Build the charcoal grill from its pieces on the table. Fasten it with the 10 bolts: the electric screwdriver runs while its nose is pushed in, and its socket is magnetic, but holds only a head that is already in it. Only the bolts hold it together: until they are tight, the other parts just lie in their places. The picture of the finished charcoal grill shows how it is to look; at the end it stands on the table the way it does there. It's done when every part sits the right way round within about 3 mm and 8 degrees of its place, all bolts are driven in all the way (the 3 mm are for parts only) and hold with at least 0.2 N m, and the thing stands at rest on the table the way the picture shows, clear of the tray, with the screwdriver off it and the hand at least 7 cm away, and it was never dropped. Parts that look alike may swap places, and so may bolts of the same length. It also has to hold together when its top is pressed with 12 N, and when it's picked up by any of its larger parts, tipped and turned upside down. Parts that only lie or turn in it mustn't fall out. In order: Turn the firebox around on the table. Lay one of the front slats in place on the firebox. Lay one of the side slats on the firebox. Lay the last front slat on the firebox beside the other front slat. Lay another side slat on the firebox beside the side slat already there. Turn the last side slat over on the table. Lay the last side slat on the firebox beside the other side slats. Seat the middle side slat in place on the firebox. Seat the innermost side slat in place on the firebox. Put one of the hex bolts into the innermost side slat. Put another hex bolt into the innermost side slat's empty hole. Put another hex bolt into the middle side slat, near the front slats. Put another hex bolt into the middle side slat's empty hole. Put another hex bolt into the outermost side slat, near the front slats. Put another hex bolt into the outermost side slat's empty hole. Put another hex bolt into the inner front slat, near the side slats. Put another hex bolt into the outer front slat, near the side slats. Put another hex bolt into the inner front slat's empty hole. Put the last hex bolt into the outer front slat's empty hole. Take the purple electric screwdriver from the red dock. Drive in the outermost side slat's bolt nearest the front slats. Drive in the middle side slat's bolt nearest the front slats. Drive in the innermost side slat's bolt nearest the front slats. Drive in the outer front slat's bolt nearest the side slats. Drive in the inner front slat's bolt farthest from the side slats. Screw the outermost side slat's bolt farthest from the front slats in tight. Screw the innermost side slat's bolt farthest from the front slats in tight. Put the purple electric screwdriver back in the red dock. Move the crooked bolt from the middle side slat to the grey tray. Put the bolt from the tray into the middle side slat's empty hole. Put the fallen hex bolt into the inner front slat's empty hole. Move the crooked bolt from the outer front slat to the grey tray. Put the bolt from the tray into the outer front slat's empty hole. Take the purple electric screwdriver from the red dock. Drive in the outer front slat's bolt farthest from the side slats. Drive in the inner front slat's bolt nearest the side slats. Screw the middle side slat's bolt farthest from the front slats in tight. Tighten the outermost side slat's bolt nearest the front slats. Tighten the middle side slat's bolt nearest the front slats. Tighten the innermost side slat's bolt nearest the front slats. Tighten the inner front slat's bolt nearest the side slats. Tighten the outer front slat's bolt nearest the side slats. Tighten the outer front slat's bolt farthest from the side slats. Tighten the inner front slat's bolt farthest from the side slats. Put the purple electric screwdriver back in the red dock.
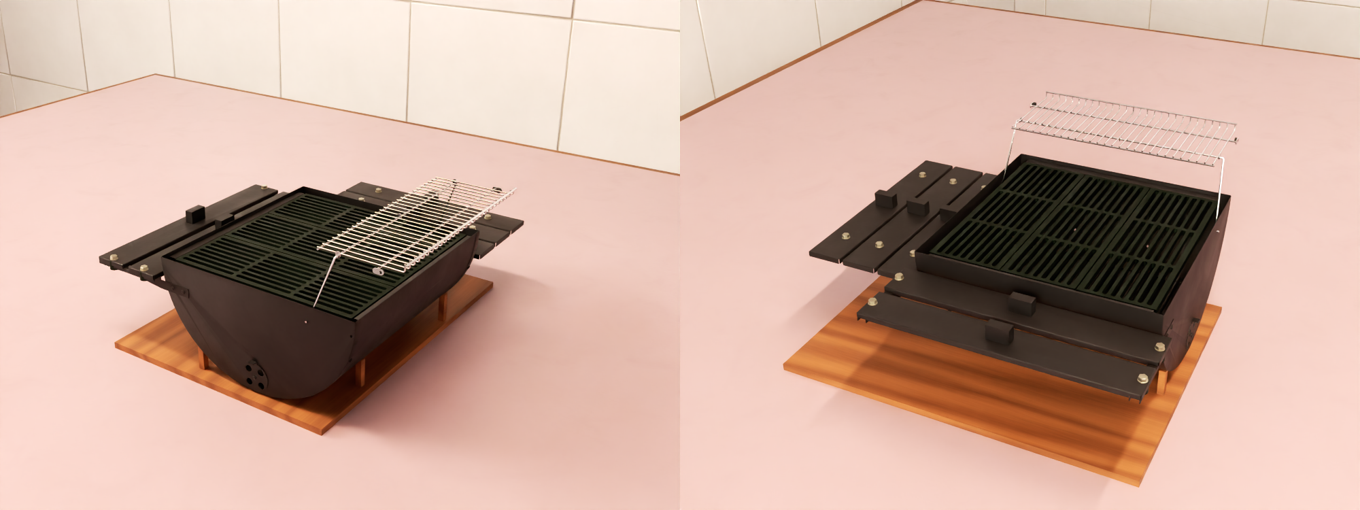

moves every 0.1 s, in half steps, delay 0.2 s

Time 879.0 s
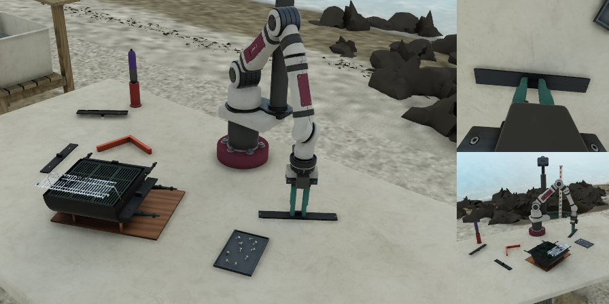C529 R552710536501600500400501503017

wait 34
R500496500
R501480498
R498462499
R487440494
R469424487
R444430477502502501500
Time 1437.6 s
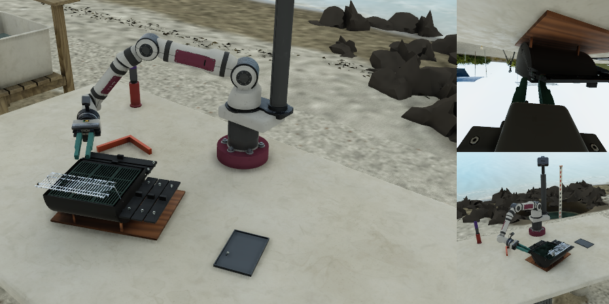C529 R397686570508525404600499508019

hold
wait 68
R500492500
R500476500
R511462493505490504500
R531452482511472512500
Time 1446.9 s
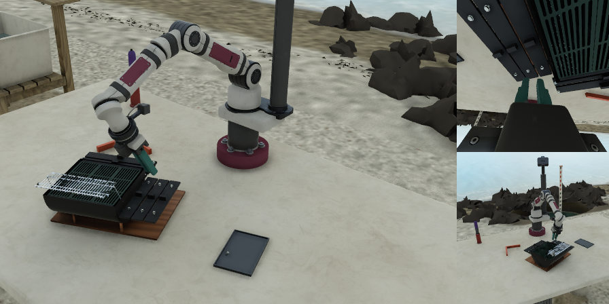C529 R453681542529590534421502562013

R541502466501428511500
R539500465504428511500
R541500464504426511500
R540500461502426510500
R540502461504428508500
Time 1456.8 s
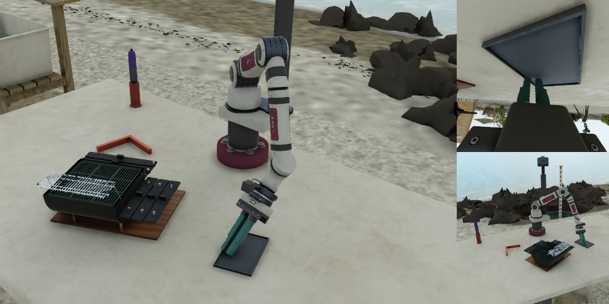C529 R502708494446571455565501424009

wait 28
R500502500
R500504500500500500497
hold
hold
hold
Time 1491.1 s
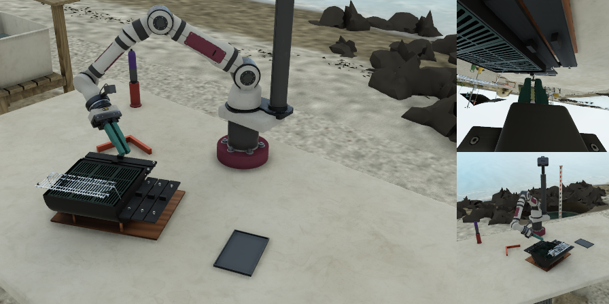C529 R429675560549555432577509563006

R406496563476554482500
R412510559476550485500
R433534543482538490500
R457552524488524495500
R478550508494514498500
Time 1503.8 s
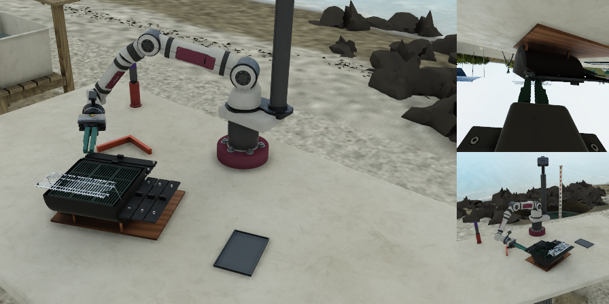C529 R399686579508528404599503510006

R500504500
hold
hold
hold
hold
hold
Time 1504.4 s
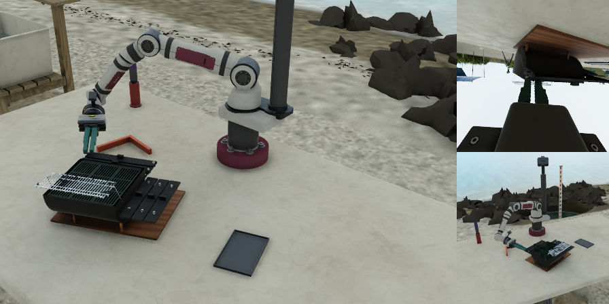C529 R399686579508527404599503510006

hold
hold
hold
hold
hold
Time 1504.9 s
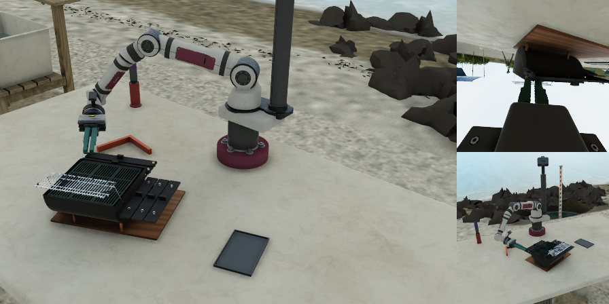C529 R399686579508527404599503510006

hold
hold
hold
hold
hold
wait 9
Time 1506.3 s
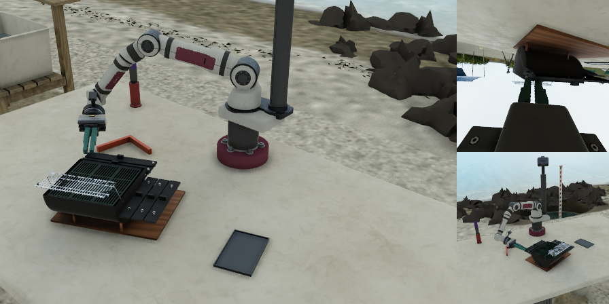C529 R399686579508527404599503510006

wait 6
R500498500497500500500
R500496500493500499500
hold
hold
R500502500
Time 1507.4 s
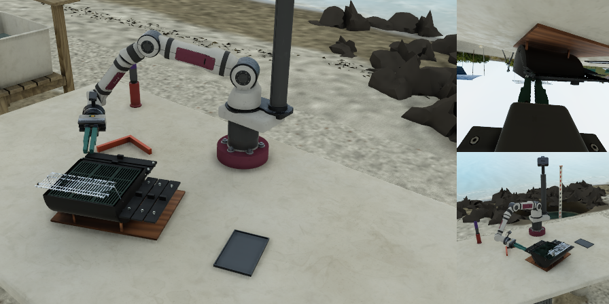C529 R399686579509524403599503510006

R500506500
hold
hold
hold
hold
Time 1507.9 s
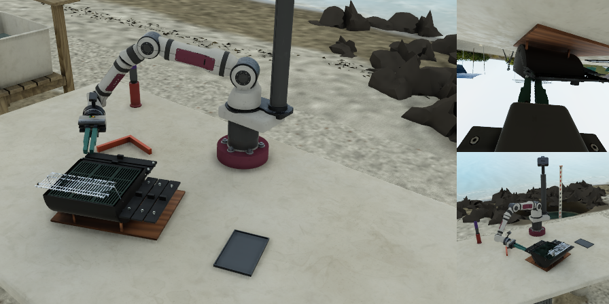C529 R399686579509524403600503509006

hold
hold
hold
hold
hold
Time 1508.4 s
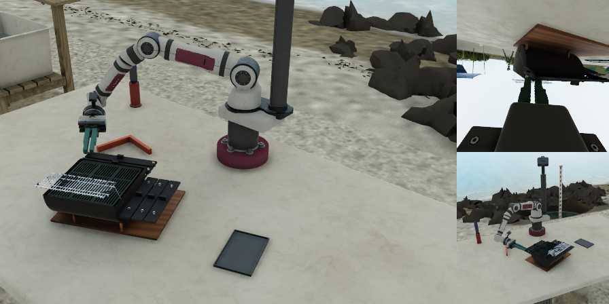C529 R399686579509524403600503509006

hold
hold
hold
hold
hold
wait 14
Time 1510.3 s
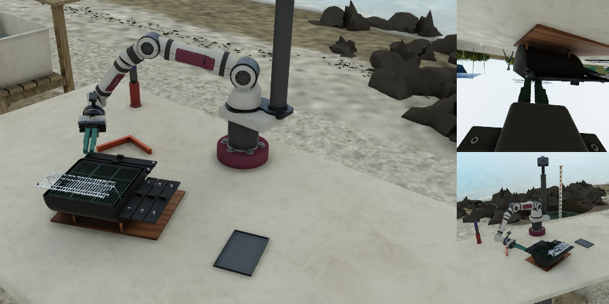C529 R399686579508524403600503509006

hold
R500502500500500500503
hold
R500502500502500501513
R498500499
R498498499
R500496500
R500494500
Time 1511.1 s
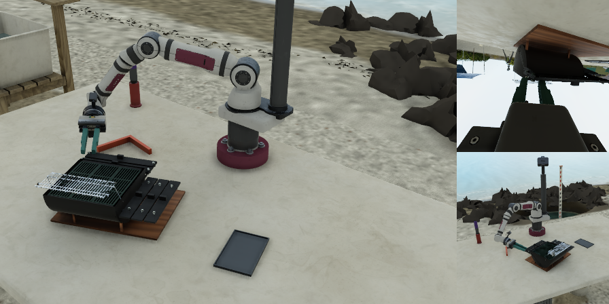C529 R399686579508524403599503510019

hold
hold
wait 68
R500488503
R498472506502500501500
R488462527507498511500
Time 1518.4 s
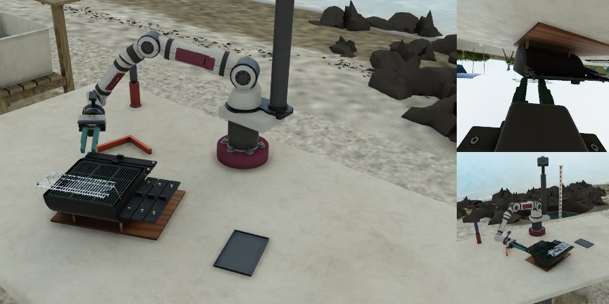C529 R399685579508524403599503509019

R477460553512494520500
R470464577519492527500
R467470590523492532537
R468474598524492533500
R471476601526492532500
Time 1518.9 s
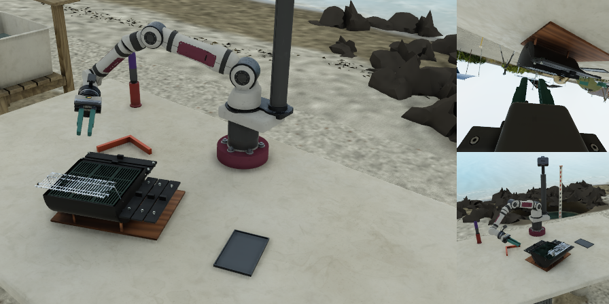C529 R394676592507536407597518514019

R475476602528492531500
R481474601530490530500
R485476602529490527500
R488478605529492527500
R493478606531492526500
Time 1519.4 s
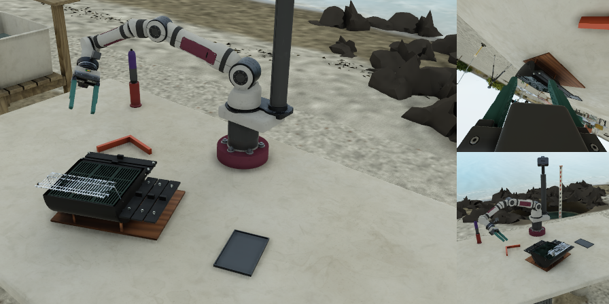C529 R387668621500561420586540531056

R497476607532490524500
R503476609532490521500
R506478609533492520500
R508478606534492518500
R513476607536492517500
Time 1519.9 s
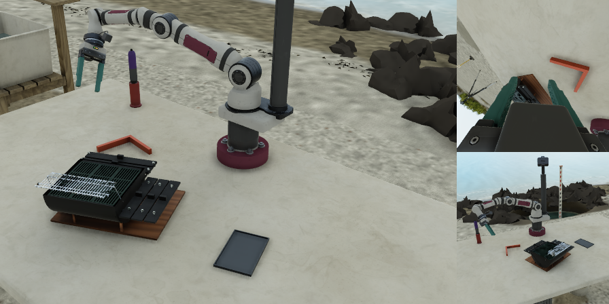C529 R387662650491579440573547549056

R517474608534492515500
R520476608535492514500
R524476606535492511500
R528476604536492509500
R534474603536494507500
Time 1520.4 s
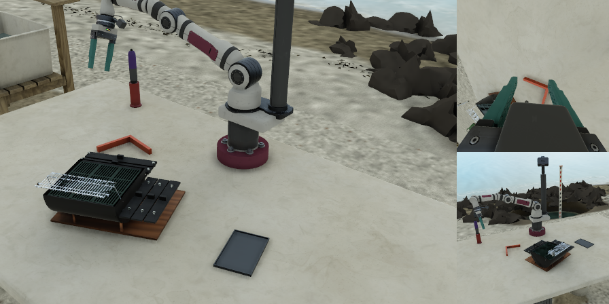C529 R392655678482592465563538568056

R538472602537494505500
R541472601537494505500
R546472601537494502500
R549474598536496501500
R548476589534496500500
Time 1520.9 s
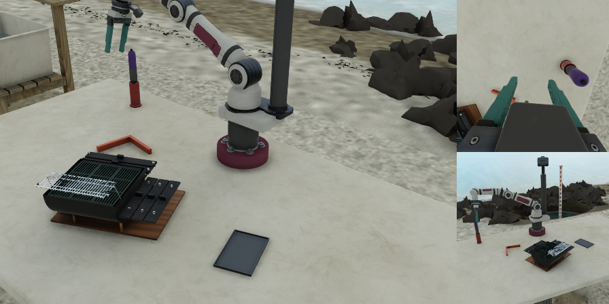C529 R402648705478597495557517580056

R539490566527498499500
R525506542517498498500
R512510520508500499500
hold
R500500500
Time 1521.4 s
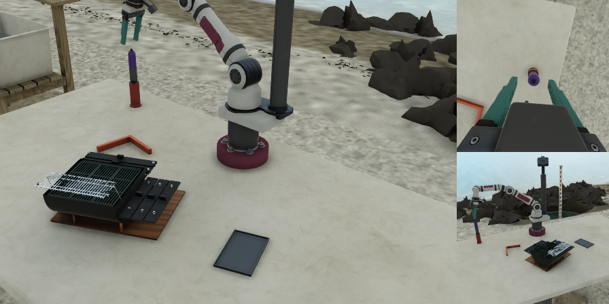C529 R410647720478597513556502583056

R500500500501500498500
hold
hold
hold
hold
hold
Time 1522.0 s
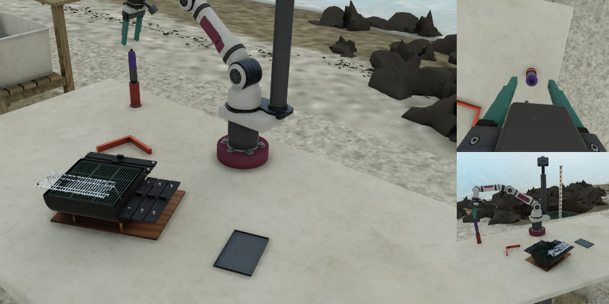C529 R410647720478597514556501583056

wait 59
R500506500
R497518500500500500484
R497538500
R497560500
R497576500499500502500
R498586499
R500584500
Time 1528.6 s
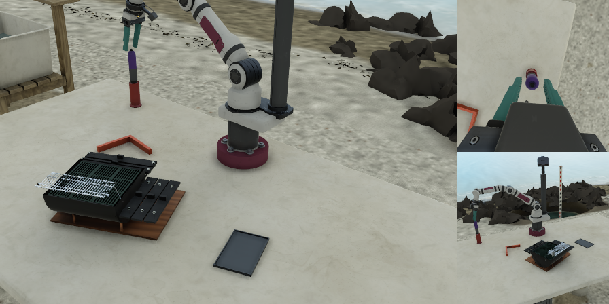C529 R410657720478597513556501583040

R500574500
R500556500
R500538500
R500520500
hold
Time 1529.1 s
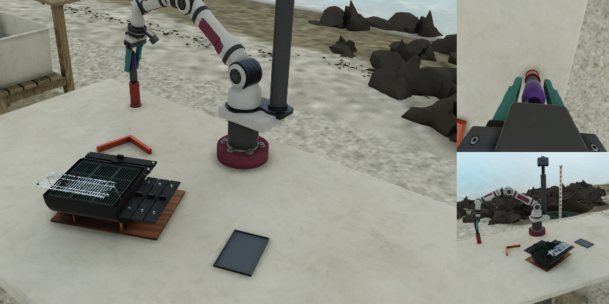C529 R410676720478597513556502583040

hold
R501500498500500500460
hold
R500500500
hold
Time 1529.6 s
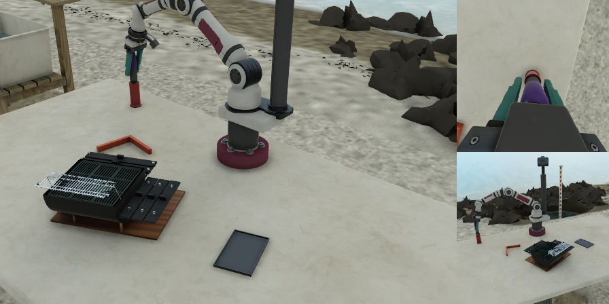C529 R410678720478597513556502583036

hold
hold
hold
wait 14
R498492499
R498480499
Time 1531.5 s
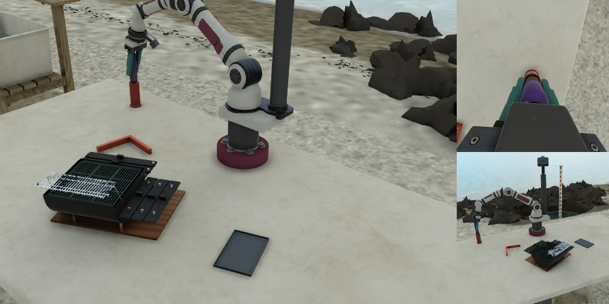C529 R410678720478597513556501583029

R500460500
R502442501
R502428501
R500420500
R500418500
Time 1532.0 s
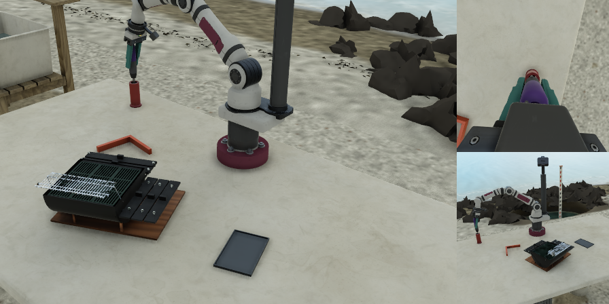C529 R410666720478597513556502583029

R498418499
R501432477
R503454443
R507476420
R509486417
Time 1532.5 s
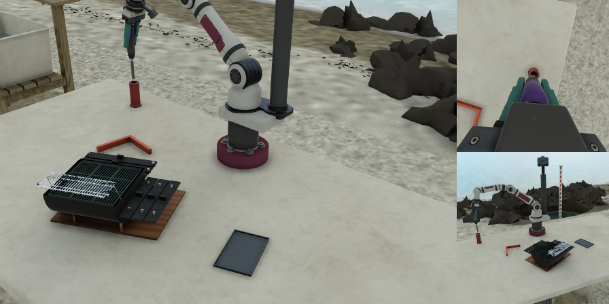C529 R410648714477596513556502583029

R508492428
R504494446
R503496466
hold
hold
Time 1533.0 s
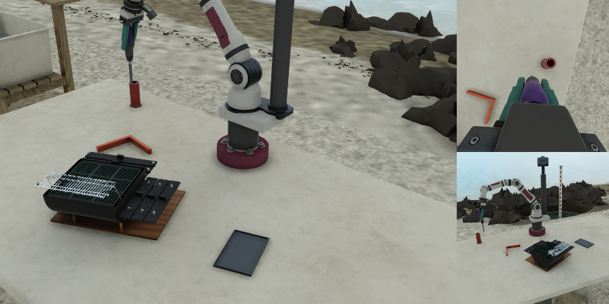C529 R412646698478597513556501583029

R500500500
hold
hold
hold
hold
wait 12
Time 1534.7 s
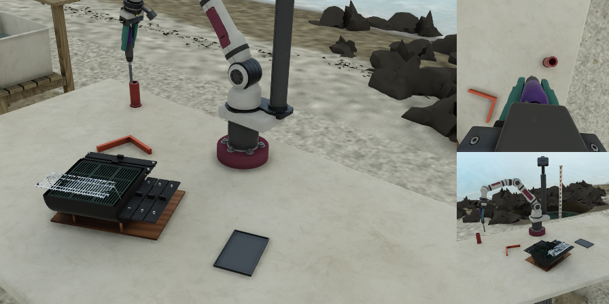C529 R412646698478597513556502583029

hold
hold
hold
hold
hold
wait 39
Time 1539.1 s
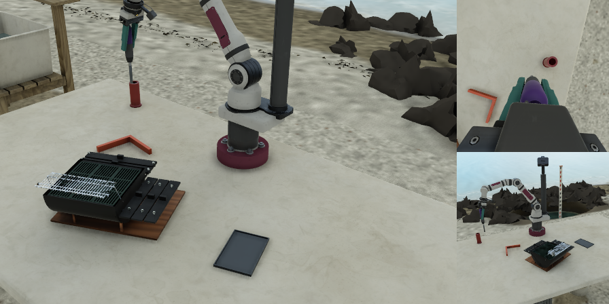C529 R412646698478597513556502583029

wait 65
R497498495500498500500
R490496481500494500500
R481496461500490500500
R472498437500482500500
R464498418500476500500
R463496404500474500500
R465496398500472500500
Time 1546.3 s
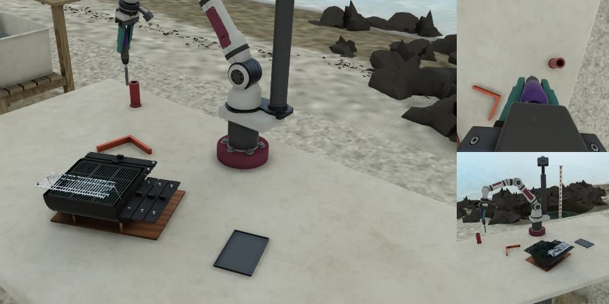C529 R407646687477597511547501588029

R469498396497472500500
R475498393497472500500
R480496392497470500500
R485496393499470502500
R489498392497470500500
